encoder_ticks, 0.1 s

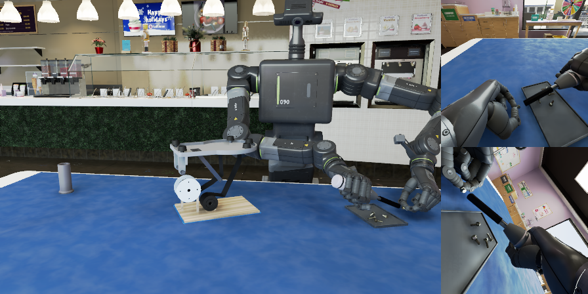R joints 55 -2 -77 73 -17 -52 48, 589 151 37, 62 -5 -78, 63 62 46, 0, tips 36 65 102, 20 35 72, 5 34 72, -9 29 67, -21 28 67. L joints 46 71 -70 106 32 -26 96, 497 299 12, 20 -53 -82, -94 -35 0, 0, tips 18 -39 106, 19 -51 108, 7 -46 62, -10 -43 56, -22 -42 51. Torso joints 251. Base. Camera 1491 -43 381, -97 -17 -20, -18 98 -1
2672,2030,1170,2874,1858,1459,2591,0,36,65,102,20,35,72,5,34,72,-9,29,67,-21,28,67,2570,2859,1250,3259,2407,1748,3137,0,18,-39,106,19,-51,108,7,-46,62,-10,-43,56,-22,-42,51,251,0,0,2048

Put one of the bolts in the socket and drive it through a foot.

2674,2030,1171,2876,1863,1458,2588,0,33,74,96,21,44,53,5,42,55,-10,44,54,-22,41,46,2570,2859,1250,3259,2406,1748,3138,0,19,-49,101,22,-39,98,7,-46,62,-10,-43,56,-22,-42,51,251,0,0,2048
